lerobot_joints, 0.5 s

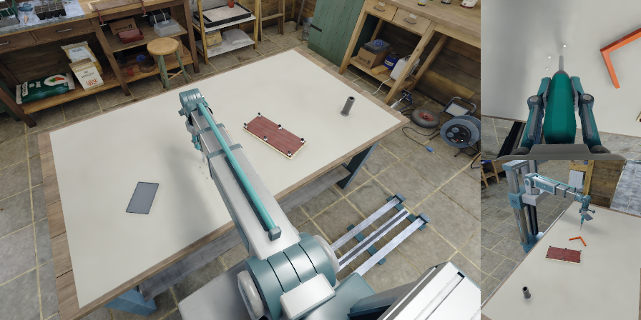R joints 8 87 84 84 0 -88 -22, 670 -84 150, -2 0 -100, 25 -97 0, 28. Torso joints 680. Base. Camera 18 130 902, 51 -33 -79, -54 -84 0
{"j1.pos": 7.6, "j2.pos": 87.0, "j3.pos": 84.5, "j4.pos": 84.5, "j5.pos": 0.1, "j6.pos": -87.6, "j7.pos": -22.3, "grip.pos": 29, "t1.pos": 680.0, "forward.pos": 0.0, "left.pos": 0.0, "turn_left.pos": 0.0}

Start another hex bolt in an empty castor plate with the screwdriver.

{"j1.pos": 8.3, "j2.pos": 86.6, "j3.pos": 81.5, "j4.pos": 81.5, "j5.pos": 0.3, "j6.pos": -87.7, "j7.pos": -22.9, "grip.pos": 0, "t1.pos": 680.1, "forward.pos": 0.0, "left.pos": 0.0, "turn_left.pos": 0.0}
